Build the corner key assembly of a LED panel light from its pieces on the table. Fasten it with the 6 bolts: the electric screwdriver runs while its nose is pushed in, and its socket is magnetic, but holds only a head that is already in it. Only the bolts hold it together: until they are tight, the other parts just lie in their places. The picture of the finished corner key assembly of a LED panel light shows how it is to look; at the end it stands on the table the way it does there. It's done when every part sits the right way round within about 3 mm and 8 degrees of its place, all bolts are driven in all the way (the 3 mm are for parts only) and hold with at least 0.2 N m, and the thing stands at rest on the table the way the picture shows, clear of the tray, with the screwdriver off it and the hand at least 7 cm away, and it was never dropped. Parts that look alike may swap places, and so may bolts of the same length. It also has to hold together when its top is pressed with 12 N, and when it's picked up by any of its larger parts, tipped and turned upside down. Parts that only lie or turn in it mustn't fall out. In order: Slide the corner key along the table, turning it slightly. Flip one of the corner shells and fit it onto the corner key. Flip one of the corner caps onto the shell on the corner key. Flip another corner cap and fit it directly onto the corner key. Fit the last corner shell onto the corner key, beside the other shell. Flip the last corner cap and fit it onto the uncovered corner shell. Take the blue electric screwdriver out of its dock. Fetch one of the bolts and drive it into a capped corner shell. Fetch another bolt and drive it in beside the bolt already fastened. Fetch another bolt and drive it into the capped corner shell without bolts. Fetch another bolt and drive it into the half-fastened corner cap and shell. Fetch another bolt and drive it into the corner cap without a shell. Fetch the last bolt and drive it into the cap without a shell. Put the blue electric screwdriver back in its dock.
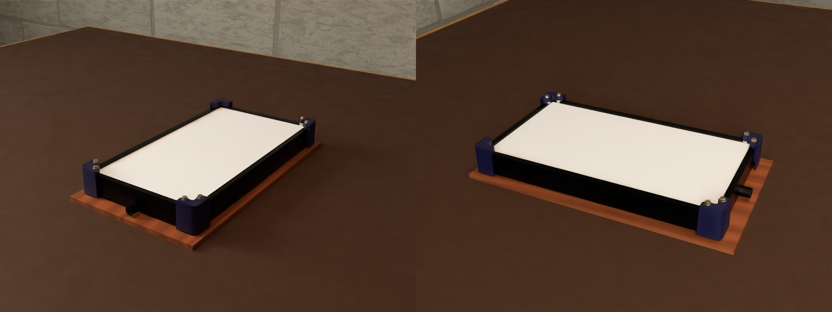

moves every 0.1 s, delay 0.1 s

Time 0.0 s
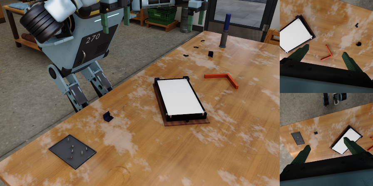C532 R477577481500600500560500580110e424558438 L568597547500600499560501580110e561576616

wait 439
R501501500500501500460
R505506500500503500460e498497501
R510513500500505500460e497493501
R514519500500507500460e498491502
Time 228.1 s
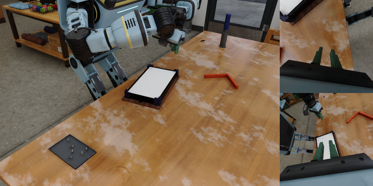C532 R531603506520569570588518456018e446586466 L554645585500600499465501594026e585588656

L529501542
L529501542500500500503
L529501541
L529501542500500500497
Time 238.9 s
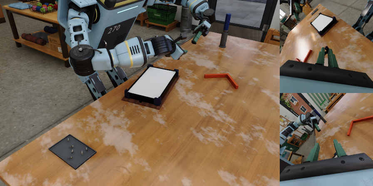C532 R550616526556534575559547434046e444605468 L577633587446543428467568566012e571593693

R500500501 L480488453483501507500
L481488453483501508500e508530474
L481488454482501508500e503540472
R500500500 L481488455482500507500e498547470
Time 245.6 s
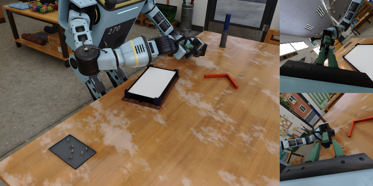C532 R554618530556535575559547434037e449604469 L554618530444466424442581506012e556646642

R500500500500500500497
hold
R500500500500500500497
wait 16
L499500500499500500517
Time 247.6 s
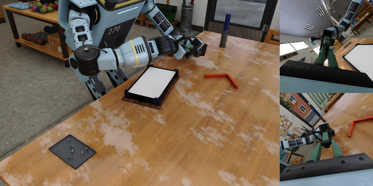C532 R554618530556535575559547434034e449604469 L554618530444466424442581506012e556646642

hold
hold
L500500500
hold
hold
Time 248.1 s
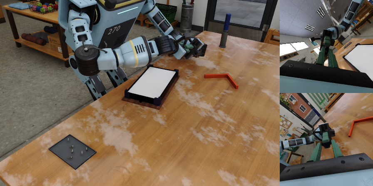C532 R554618530556535575559547434034e449604469 L554618530444465425442581506012e556646642

hold
hold
L501501502
L505503507
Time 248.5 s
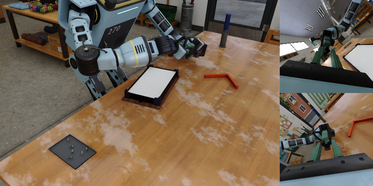C532 R554618530556535575559547434034e449604469 L554618530444465425442581506029e556646642

R499499499 L509506513
R495498494499500500500 L512507516
R489498488498500501500 L512507516e496503509
R481502484495500504500 L509506512
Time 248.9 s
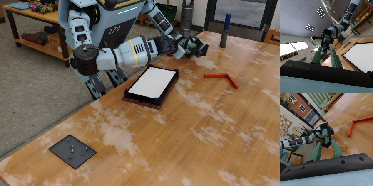C532 R553617528556536574558546433034e448604469 L558620536444466425442581506029e556647646

R475506484492500507500 L505504507e495504502
R472510483489500509500 L502501504
R470513482487500510500 L500501501
R468515483486500511500
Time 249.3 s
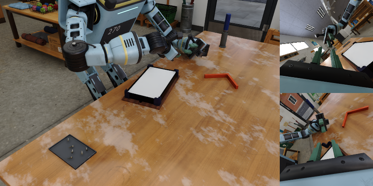C532 R540621520551554567552542426034e437596465 L560622539444465425442581506029e554648647

R467515483486500512500
R467514482486500512500e482480496
R467514481485500512500
R466514481485500511500
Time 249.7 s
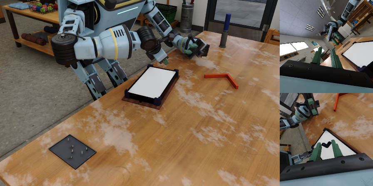C532 R525628512539576552545534417034e429588463 L560622538444465425442581506029e554648647

R466514481486500511500
R466514481485501512500
R466513481485501512500
R466513481486500511500
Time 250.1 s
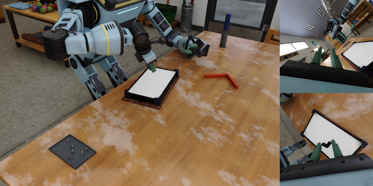C532 R512633505527589536540523411034e423585463 L560622538444465425442581506029e554648647

R466513480486500511500
R466513480485501512500e490493501 L500500500
R467513481485501511500
R471514484487500510500
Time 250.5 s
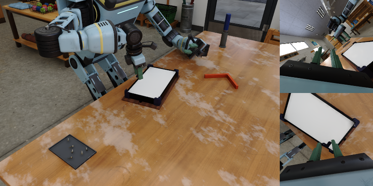C532 R497638496512598515536510407034e417583464 L560622539444465425442581506029e554648647

R475515487490500509500
R482514490493500506500
R489513493495500503500
R495512497497500502500
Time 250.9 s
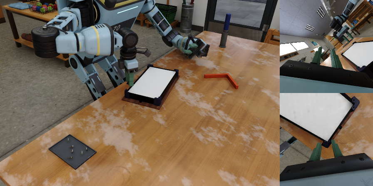C532 R487645490501600501535501406034e414583464 L560622538444465425442581506029e553647647

R498509499
R500506500
R500505500
R500504500
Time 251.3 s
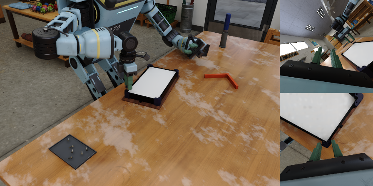C532 R486649490500600499535500406034e414585464 L560622539444465425442581506029e553647647

hold
hold
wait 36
R500501500
R499504500
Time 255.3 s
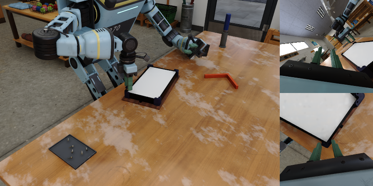C532 R486649490500600499535500406034e414585464 L560622539444465425442581506029e553647647

R498507500
R499506500
R500504501
R500503500
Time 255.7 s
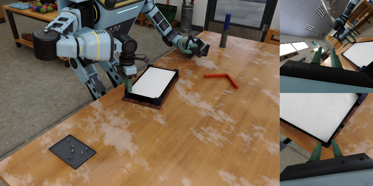C532 R485652490500600499535500406034e414586464 L560622538444466425442581506029e553647647

R499503500
hold
R499501500
hold
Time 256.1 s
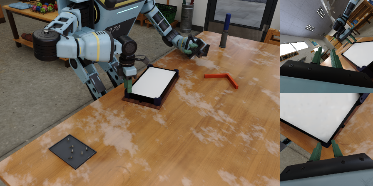C532 R485653490500600499535500406034e414586464 L560622539444465425442581506029e553647647

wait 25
R499500499
hold
R500500500
hold
hold
hold
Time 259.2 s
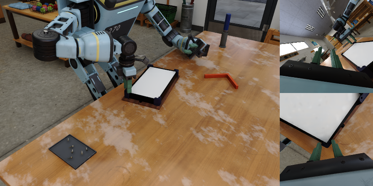C532 R485653490500600499535500406034e413586464 L560622539444465425442581506029e553647647

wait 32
R500500500500500501512
hold
hold
hold
hold
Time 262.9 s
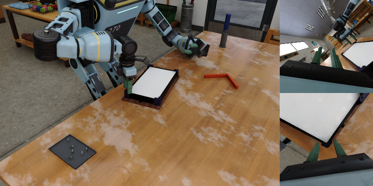C532 R485653490499600499535500406046e414586464 L560622539444465425442581506029e553647647

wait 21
R500497500
R498494500
R492494497500500499500
R487497494500500499460
R485499493500500499460
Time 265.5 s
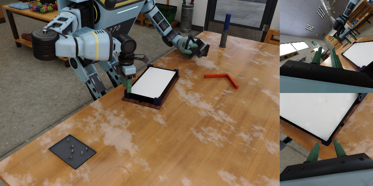C532 R483651489499600499535500406046e411586465 L560622539444465425442581506029e553647647

R486502494500500500460
R491507497500500500472
R496511499
R500511500
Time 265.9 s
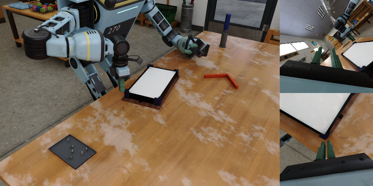C532 R478652487500600499535499406000e404586466 L560622539444465425442581506029e553647647

R502508500
R503504501
R503501501
R503500501
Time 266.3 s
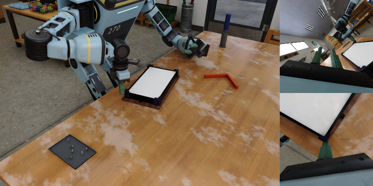C532 R479655487500600500535500406000e406587466 L560622538444465425442581506029e553647647

R503500501
hold
hold
R500500501
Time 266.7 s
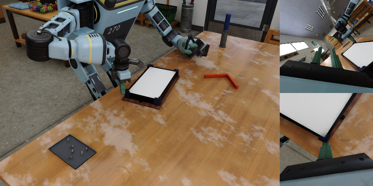C532 R479655487500600499535499406000e406587466 L560622538444466425442581506029e553647647

R498500500
R497500499
hold
R499500500
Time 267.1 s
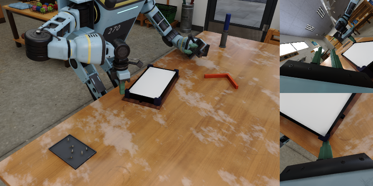C532 R478655487500600499535499406000e406587466 L560622539444465425442581506029e553647647

hold
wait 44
R500498500 L501499502501500499523
R500492500 L504499505501499497500
R500485500 L507498509501498494500
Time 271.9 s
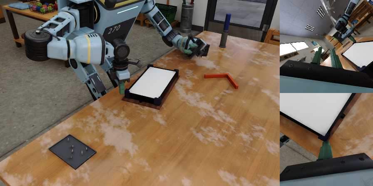C532 R478655487500600499535499406000e405587466 L560622539444467424443582506036e554647648

R500480500e498491500 L510498513502498491500
R500479500 L513497517503498488500
R500482500 L516496520503498485500
R500486500 L517495522503499484500
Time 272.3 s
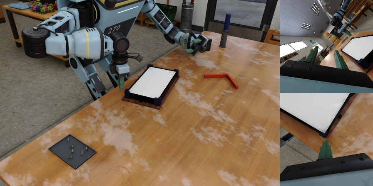C532 R478647487500600499535499406000e404584466 L564621544442476422454588507052e558643653

R500489500 L519495524504499482500
R500494500 L519496525504499482500
L519495526504500482500
L520495526504500482500
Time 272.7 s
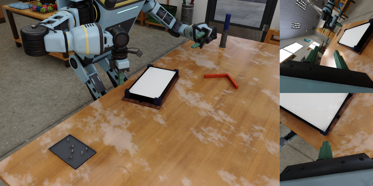C532 R478642487500600499535499406000e404583466 L574619556440498420482598512052e566633664

L520495526504501482500
R500500500 L519496526504502482500
L520495525503502482500
L520496525504503483500
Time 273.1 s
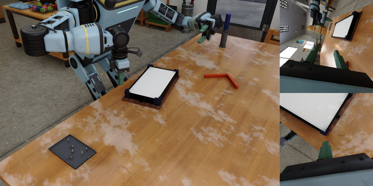C532 R478642487500600499535499406000e404583466 L581617566441517421506598517052e569626670

L520496526504504483500
L520495526504504482500e510479510
L520495526505505482500
L520496527505505483500
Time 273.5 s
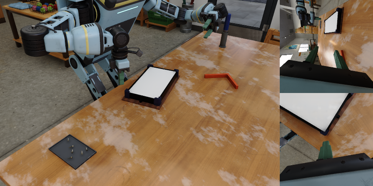C532 R478643487500600499535499406000e404583466 L590615577445537425533592521052e573617674

L521495526504506484500
L521495526505507484500
L521495526505507484500
L520495527505507484500
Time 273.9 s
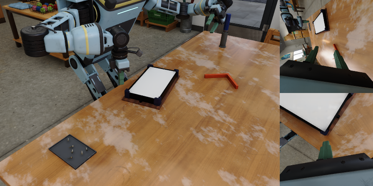C532 R478642487500600499535499406000e404583466 L601612591451558435560577523052e576608676

L520495527506508484500
L520495527506509485500
L520495527506509485500e504482501
L521494527507509485500e504477505
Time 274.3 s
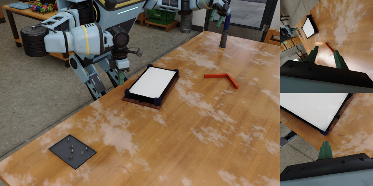C532 R478642487500600499535499406000e404583466 L608610601458571444577561520052e578603676

Re500497500 L521494528507509486500e503474506
L520494527507510486500e502476505
L521492527507511486500e501475504
L521495527508511487500e501478502
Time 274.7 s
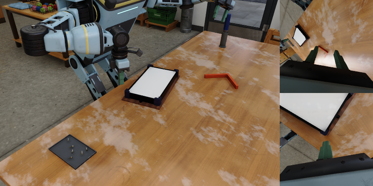C532 R478642487500600499535499406000e404582466 L618607613468585457591540513052e579593679

L522493528508510487500e501478502
L521494529509511488500e501481501
L521493528509512489500e501483500
R500499500e500500500 L521493528509512489500
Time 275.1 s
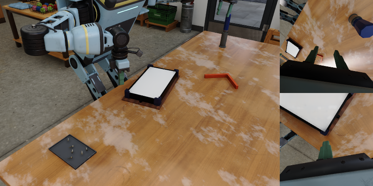C532 R478643487500600499535500406000e404582466 L627605626479594473598522500052e579583679

L522492529510511489500
L521493526509511490500
L518498523509510492500
L515497519507508493500
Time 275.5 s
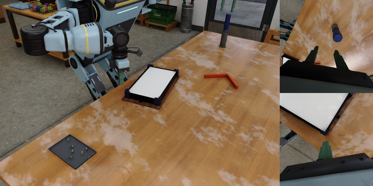C532 R478642487500600499535499406000e404582466 L637602638491599488599507485052e580577679

L511498514506506495500
L508500510504505497500
L506502506503504498500
L504503504502502498500
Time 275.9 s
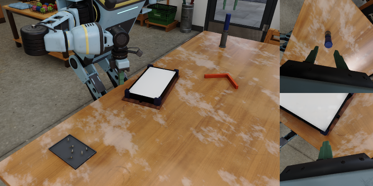C532 R478642487500600499535499406000e404582466 L642601645498600498597501475052e580576678

L502504502
L501504501
L500503500
L500502500
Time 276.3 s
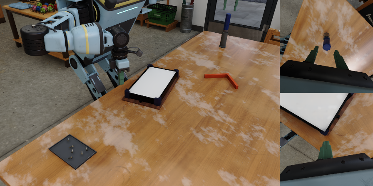C532 R478642487500600499535499406000e404582466 L643602646500600499596500473052e580576678

hold
hold
hold
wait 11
L500505501
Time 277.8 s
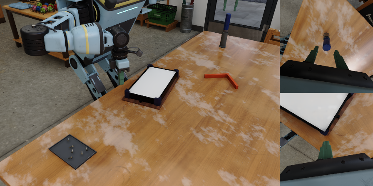C532 R478642487500600499535499406000e404582466 L643603646500600499596500473052e580577679

L500511501500499500500
L501519501
L501525501500499500500
L500527500
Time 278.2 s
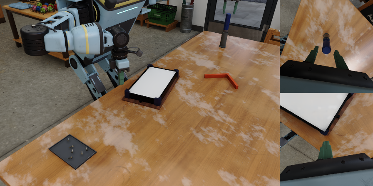C532 R478642487500600499535499406000e404582466 L643609646500600499597500474052e579579680

L500528500
L500524500
L500518500
L500512500
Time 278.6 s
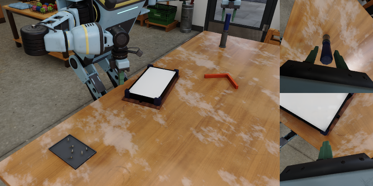C532 R478642487500600499535499406000e404582466 L643620646500600500597500475052e578583683

L500510500
L500507500
L500505500
L500503500
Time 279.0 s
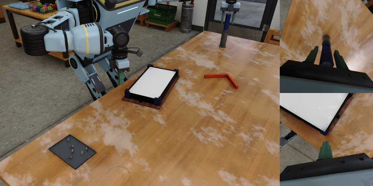C532 R478642487500600499535499406000e404582466 L643624646500600499597500475052e578585683

L500502500
L499502500500500500460
L499501500500500500460
L500500500500500500460
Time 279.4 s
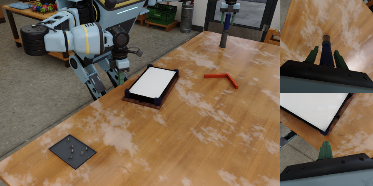C532 R478642487500600499535499406000e404582466 L643625646500600499597500475045e577585684

L500499500500500500462
L500500500
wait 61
L500498500
L500492500
L499483500
